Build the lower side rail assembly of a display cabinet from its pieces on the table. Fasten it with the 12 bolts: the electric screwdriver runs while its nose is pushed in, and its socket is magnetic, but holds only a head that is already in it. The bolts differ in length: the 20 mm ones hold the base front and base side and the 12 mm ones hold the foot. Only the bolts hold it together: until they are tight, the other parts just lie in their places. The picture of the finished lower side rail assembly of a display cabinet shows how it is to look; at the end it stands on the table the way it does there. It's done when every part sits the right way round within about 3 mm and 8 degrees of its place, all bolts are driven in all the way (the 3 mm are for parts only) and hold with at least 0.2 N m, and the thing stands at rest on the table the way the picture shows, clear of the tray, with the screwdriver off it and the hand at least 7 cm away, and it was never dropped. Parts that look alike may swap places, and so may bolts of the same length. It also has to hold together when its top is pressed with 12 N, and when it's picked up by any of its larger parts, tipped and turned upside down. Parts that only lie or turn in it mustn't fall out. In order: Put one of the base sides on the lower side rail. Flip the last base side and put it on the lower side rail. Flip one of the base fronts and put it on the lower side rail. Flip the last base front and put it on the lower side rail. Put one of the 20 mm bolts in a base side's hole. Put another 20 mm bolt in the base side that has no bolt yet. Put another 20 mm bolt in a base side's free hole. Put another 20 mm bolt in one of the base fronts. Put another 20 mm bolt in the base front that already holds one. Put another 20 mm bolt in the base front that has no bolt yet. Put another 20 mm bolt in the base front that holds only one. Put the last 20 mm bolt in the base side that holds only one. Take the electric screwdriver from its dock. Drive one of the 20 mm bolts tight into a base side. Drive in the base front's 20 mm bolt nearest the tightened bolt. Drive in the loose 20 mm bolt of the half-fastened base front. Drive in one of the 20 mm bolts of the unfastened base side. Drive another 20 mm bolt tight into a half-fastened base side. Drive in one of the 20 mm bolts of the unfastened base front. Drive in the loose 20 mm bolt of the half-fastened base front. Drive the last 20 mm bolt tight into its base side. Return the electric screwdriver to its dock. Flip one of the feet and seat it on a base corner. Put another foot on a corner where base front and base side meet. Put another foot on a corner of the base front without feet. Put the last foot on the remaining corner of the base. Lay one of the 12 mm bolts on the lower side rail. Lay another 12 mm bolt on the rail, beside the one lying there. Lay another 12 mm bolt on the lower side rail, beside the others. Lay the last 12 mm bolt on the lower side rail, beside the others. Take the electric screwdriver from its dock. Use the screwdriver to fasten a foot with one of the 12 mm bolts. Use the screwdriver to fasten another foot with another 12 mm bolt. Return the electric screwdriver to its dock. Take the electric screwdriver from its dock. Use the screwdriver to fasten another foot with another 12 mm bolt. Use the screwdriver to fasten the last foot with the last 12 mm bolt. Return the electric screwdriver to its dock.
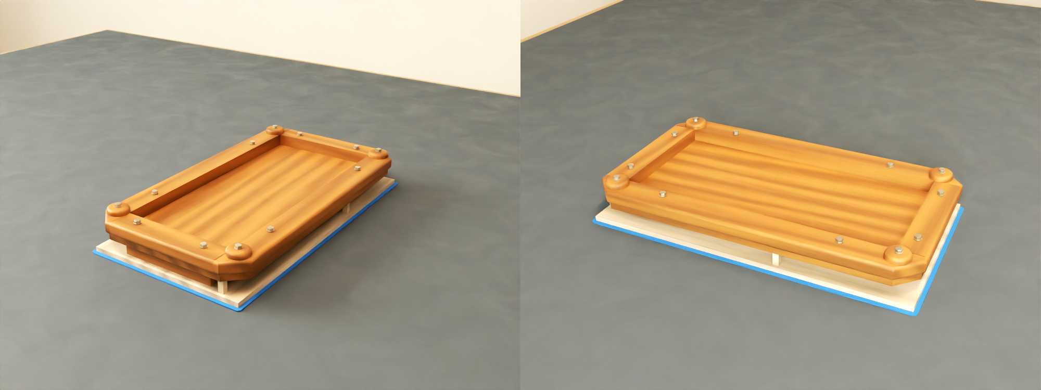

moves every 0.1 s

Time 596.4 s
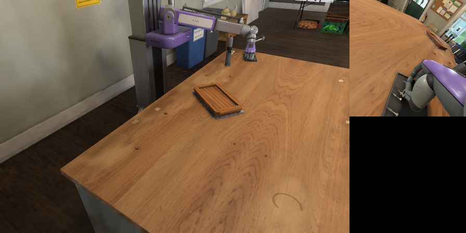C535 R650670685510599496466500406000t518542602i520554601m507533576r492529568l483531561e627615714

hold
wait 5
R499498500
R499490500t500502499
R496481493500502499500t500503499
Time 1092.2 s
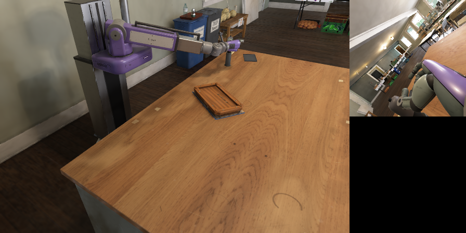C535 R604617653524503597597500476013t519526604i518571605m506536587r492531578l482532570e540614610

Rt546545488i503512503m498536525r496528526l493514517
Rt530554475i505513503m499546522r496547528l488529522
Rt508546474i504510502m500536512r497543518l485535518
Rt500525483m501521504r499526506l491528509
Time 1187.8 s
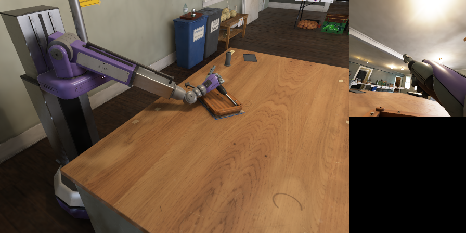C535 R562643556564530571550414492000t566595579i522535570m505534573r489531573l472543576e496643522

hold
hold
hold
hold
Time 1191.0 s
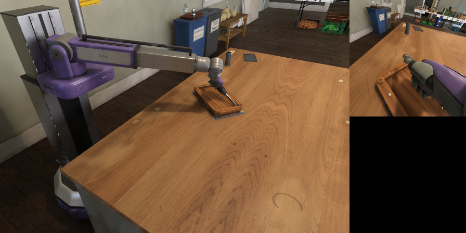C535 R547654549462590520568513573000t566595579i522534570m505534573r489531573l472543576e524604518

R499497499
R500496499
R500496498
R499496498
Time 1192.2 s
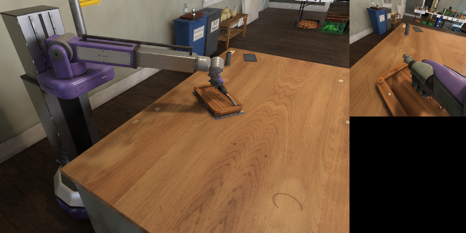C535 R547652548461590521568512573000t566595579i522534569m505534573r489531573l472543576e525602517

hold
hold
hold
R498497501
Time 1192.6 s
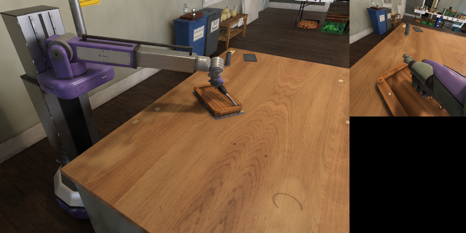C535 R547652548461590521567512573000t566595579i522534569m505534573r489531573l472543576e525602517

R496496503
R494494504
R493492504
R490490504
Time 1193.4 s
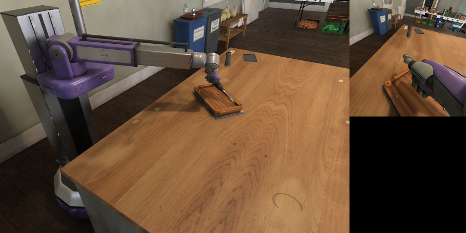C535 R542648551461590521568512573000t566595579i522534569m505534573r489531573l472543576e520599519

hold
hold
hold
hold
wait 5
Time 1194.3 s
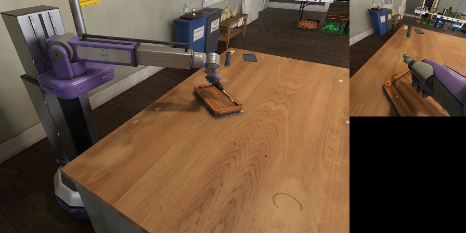C535 R542648551461590521567512573000t566595579i522534569m505534573r489531573l472543576e520599519

hold
hold
hold
hold
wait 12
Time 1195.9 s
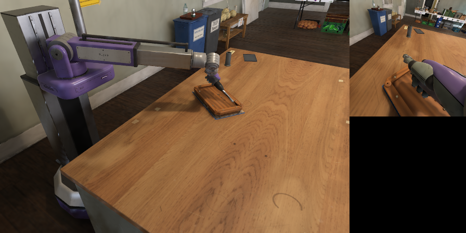C535 R542648551461590521567512573000t566595579i522534569m505534573r489531573l472543576e520599519

hold
hold
hold
hold
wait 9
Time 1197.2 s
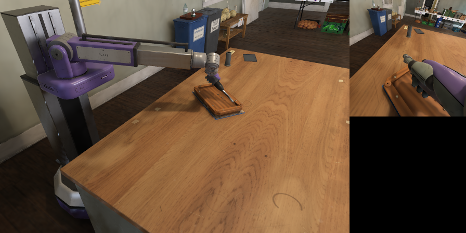C535 R542648551461590521567512573000t566595579i522534569m505534573r489531573l472543576e520599519

hold
hold
hold
hold
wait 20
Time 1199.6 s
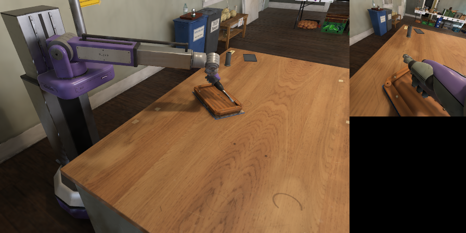C535 R542648551461590521567512573000t566595579i522534569m505534573r489531573l472543576e520599519

hold
hold
hold
hold
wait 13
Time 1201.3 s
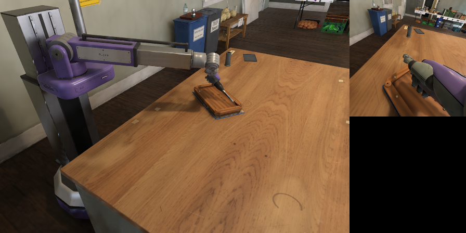C535 R542648551461590521567512573000t566595579i522534569m505534573r489531573l472543576e520599519

hold
hold
hold
hold
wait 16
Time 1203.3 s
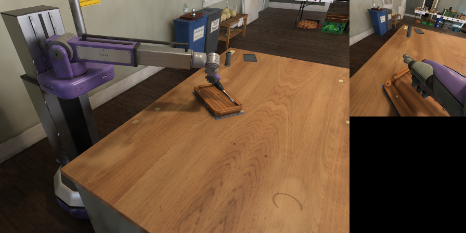C535 R542648551461590521567512573000t566595579i522534569m505534573r489531573l472543576e520599519

hold
hold
hold
hold
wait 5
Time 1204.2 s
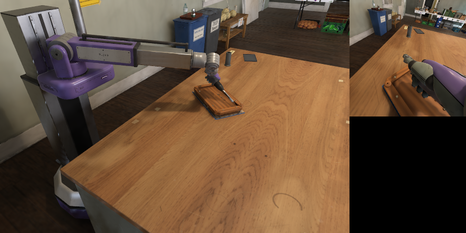C535 R542648551461590521567512573000t566595579i522534569m505534573r489531573l472543576e520599519

hold
hold
hold
hold
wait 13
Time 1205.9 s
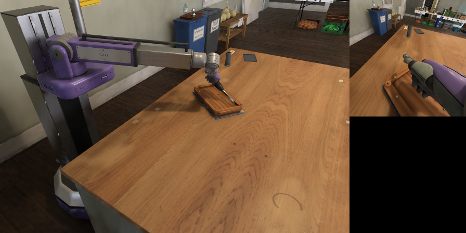C535 R542648551461590521567512573000t566595579i522534569m505534573r489531573l472543576e520599519

hold
hold
hold
hold
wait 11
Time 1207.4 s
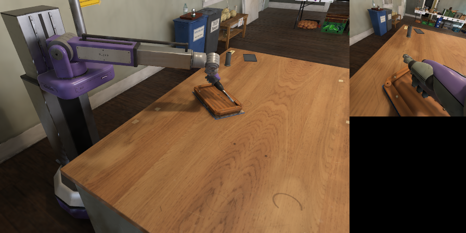C535 R542648551461590521567512573000t566595579i522534569m505534573r489531573l472543576e520599519

hold
hold
hold
hold
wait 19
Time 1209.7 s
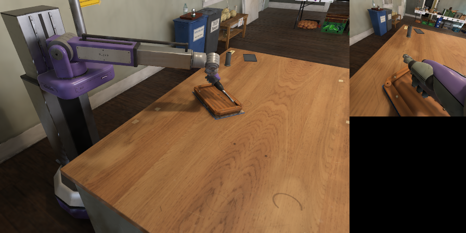C535 R542648551461590521567512573000t566595579i522534569m505534573r489531573l472543576e520599519

hold
hold
hold
hold
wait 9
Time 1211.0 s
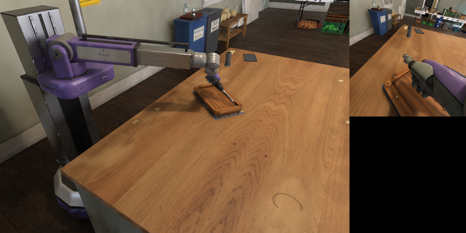C535 R542648551461590521567512573000t566595579i522534569m505534573r489531573l472543576e520599519

hold
hold
hold
hold
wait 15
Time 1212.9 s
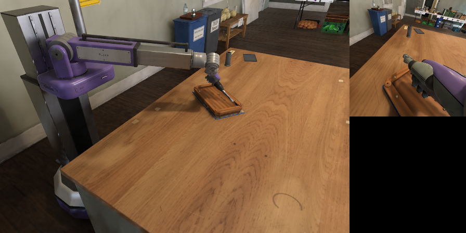C535 R542648551461590521567512573000t566595579i522534569m505534573r489531573l472543576e520599519

hold
hold
hold
hold
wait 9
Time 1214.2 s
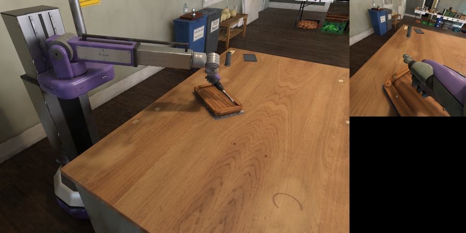C535 R542648551461590521567512573000t566595579i522534569m505534573r489531573l472543576e520599519

hold
hold
hold
hold
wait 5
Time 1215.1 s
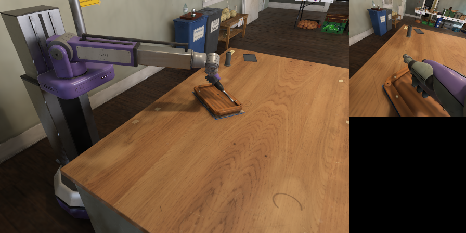C535 R542648551461590521567512573000t566595579i522534569m505534573r489531573l472543576e520599519

hold
hold
hold
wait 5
R501494500500501498500
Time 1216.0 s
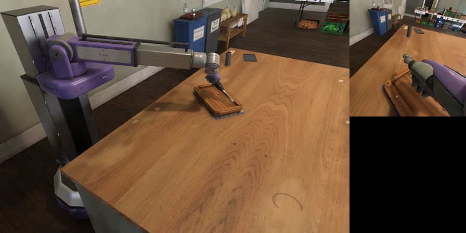C535 R542648551461590521568512573000t566595579i522534569m505534573r489531573l472543576e520599519

R505485501503504498500
R513475503508509498500
R522468504514515497500
R529466503518520497500
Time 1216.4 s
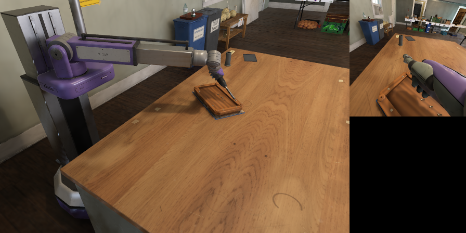C535 R549638553468586539578501562000t566595579i522534569m505534573r489531573l472543576e521595516

R534465500522522499500
R536466495523522500500
R535467489523522501500
R534467485523521501500
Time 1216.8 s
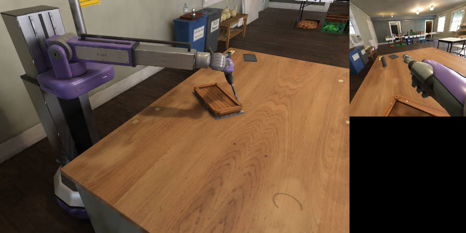C535 R565624551483568572593487534000t566595579i522534569m505534573r489531573l472543576e523595508

R532468480523520502500
R531470476524520503500
R529472471524519503500
R527474467523518503500
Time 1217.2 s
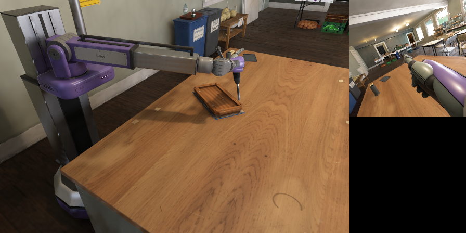C535 R579611541503539592599485504000t566595579i522534569m505534573r489531573l472543576e525597499

R525477464523518504500
R522480463522516504500
R518484466520514504500
R513491473516511503500
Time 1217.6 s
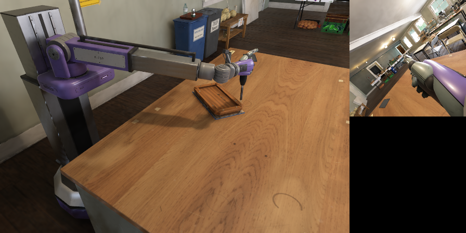C535 R588603527521511597598494480000t566595579i522534569m505533573r489531573l472543576e526600491

R507500483510507502500
R503506493504503501500
R500504498
hold
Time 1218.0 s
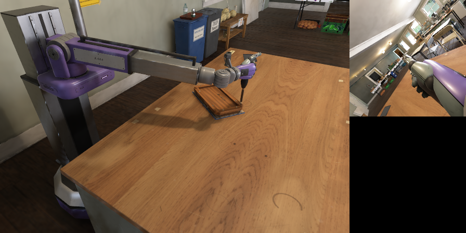C535 R590605524525505597597497475000t566595579i522534569m505533573r489531573l472543576e527604489

R498498500
hold
hold
hold
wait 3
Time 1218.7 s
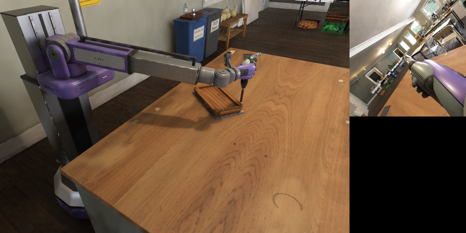C535 R590605524525505597597496475000t566595579i522534569m505533573r489531573l472543576e526604489

hold
hold
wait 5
R499498500499500501500
hold
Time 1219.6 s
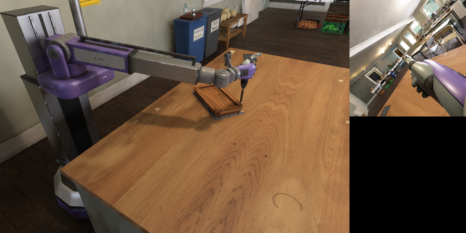C535 R590605524525506597597497475000t566595579i522534569m505533573r489531573l472543576e526604489

hold
hold
hold
hold
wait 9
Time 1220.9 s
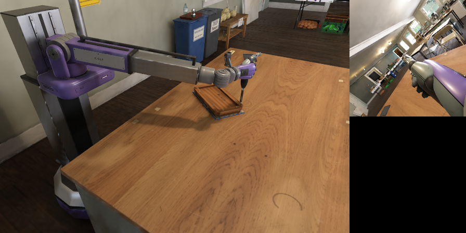C535 R590605524525506597597497475000t566595579i522534569m505533573r489531573l472543576e526604489

hold
hold
hold
hold
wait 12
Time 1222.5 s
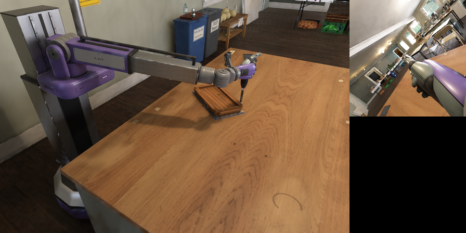C535 R590605524525506597597497475000t566595579i522534569m505533573r489531573l472543576e526604489

hold
hold
hold
hold
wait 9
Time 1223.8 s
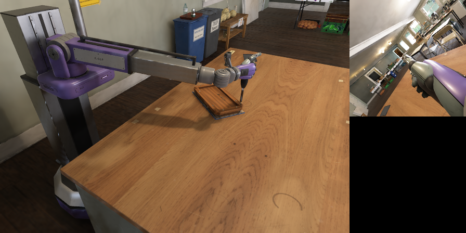C535 R590605524525506597597497475000t566595579i522534569m505533573r489531573l472543576e526604489

hold
hold
hold
hold
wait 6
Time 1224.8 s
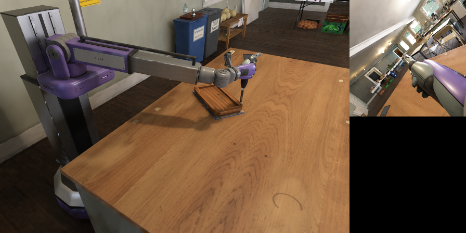C535 R590605524525506597597497475000t566595579i522534569m505533573r489531573l472543576e526604489

hold
hold
hold
hold
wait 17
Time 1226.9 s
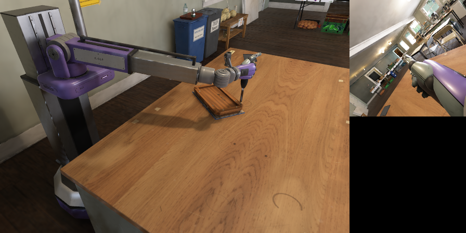C535 R590605524525506597597497475000t566595579i522534569m505533573r489531573l472543576e526604489

hold
hold
hold
hold
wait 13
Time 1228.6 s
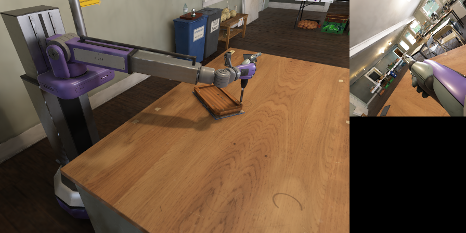C535 R590605524525506597597497475000t566595579i522534569m505533573r489531573l472543576e526604489

hold
hold
hold
hold
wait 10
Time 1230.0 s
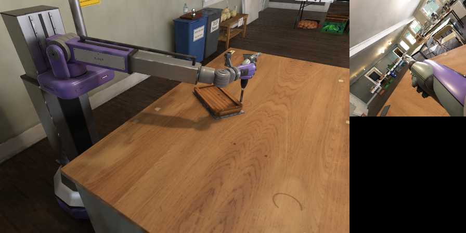C535 R590605524525506597597497475000t566595579i522534569m505533573r489531573l472543576e526604489

hold
hold
hold
hold
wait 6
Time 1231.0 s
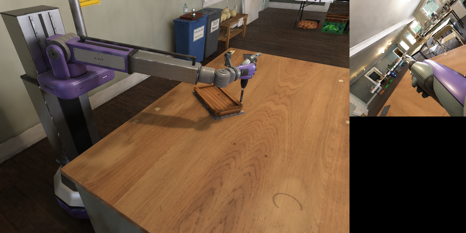C535 R590605524525506597597497475000t566595579i522534569m505533573r489531573l472543576e526604489

hold
hold
hold
hold
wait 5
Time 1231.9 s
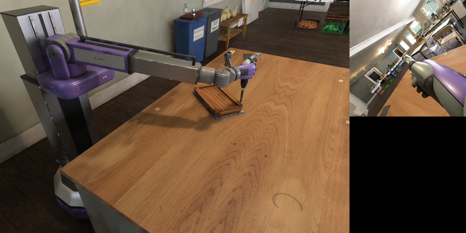C535 R590605524525506597597497475000t566595579i522534569m505533573r489531573l472543576e526604489

hold
hold
hold
hold
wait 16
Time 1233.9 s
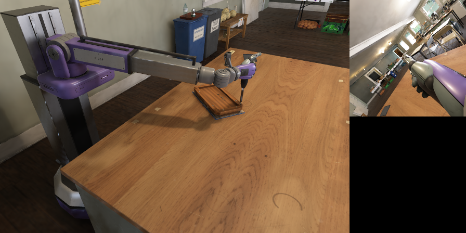C535 R590605524525506597597497475000t566595579i522534569m505533573r489531573l472543576e526604489

hold
hold
hold
hold
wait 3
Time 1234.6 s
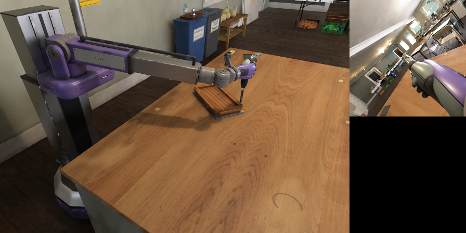C535 R590605524525506597597497475000t566595579i522534569m505533573r489531573l472543576e526604489

hold
hold
hold
hold
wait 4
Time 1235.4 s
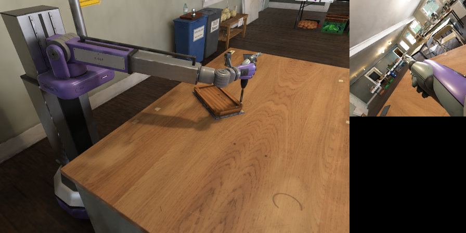C535 R590605524525506597597497475000t566595579i522534569m505533573r489531573l472543576e526604489

hold
hold
hold
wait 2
R499499501
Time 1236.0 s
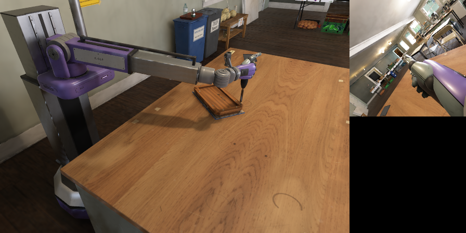C535 R590605524525506597597497475000t566595579i522534569m505533573r489531573l472543576e526604489

R500500501
R499501501
R499500500
hold
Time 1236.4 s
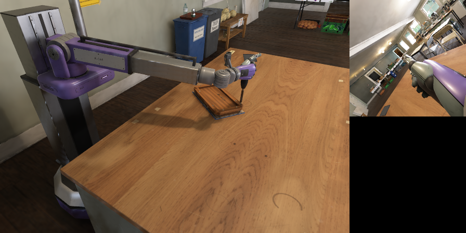C535 R590606525525506597597497475000t566595579i522534569m505533573r489531573l472543576e527605489

R499499500
hold
R498499499
R498499499
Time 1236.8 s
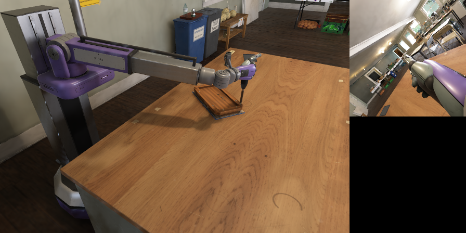C535 R590607525525506597597497475000t566595579i522534569m505533573r489531573l472543576e527605489

hold
R499499500
hold
R498499500500500500500
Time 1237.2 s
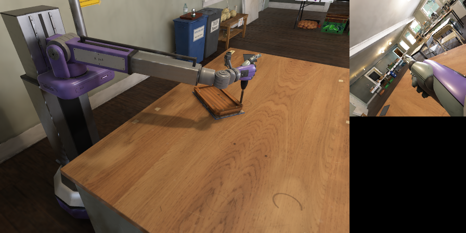C535 R591607525525506597597497475000t566595579i522534569m505533573r489531573l472543576e527605489

hold
hold
hold
hold
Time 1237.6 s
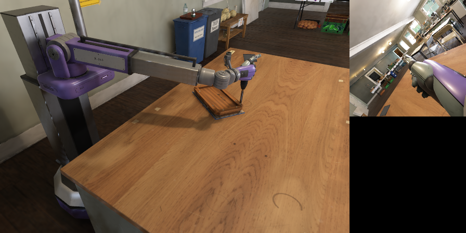C535 R590607525525505597597497475000t566595579i522534569m505533573r489531573l472543576e527606489

hold
hold
hold
hold
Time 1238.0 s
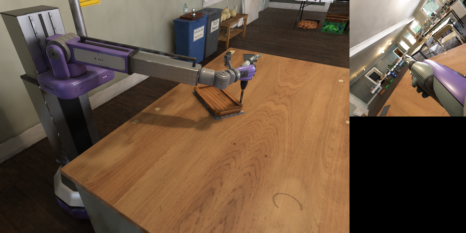C535 R590607525525505597597497475000t566595579i522534569m505533573r489531573l472543576e527606489

hold
hold
hold
hold
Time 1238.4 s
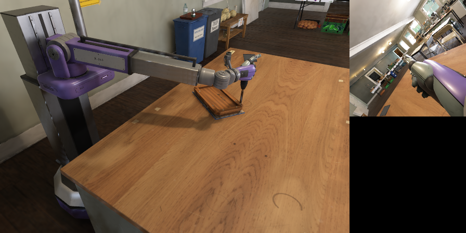C535 R590607525525505597597497475000t566595579i522534569m505533573r489531573l472543576e527606489

hold
hold
hold
hold
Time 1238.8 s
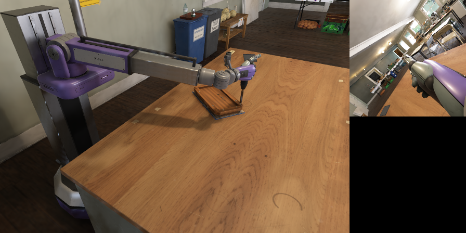C535 R590607525525505597597497475000t566595579i522534569m505533573r489531573l472543576e527606489

hold
hold
hold
hold
